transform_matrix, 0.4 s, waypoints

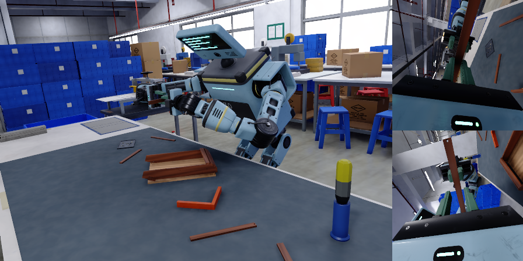R 504 -57 309, -1 100 -1, 0 -1 -100, 30. L 531 -4 307, 0 -100 -1, -2 1 -100, 15. Base. Camera 1189 1143 513, -56 -78 -27, -80 60 -8
right matrix: 1.000 0.002 -0.007 0.504 0.007 -0.006 1.000 -0.057 0.002 -1.000 -0.006 0.309; gripper: 0.030
left matrix: -1.000 -0.021 -0.001 0.531 0.001 0.007 -1.000 -0.004 0.021 -1.000 -0.007 0.307; gripper: 0.015
base: 0.000 0.000 0.000

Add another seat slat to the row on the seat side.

right matrix: 0.965 0.261 -0.008 0.506 0.055 -0.173 0.983 -0.135 0.255 -0.950 -0.181 0.281; gripper: 0.035
left matrix: -0.927 -0.373 -0.049 0.506 -0.092 0.353 -0.931 0.024 0.364 -0.858 -0.361 0.261; gripper: 0.008
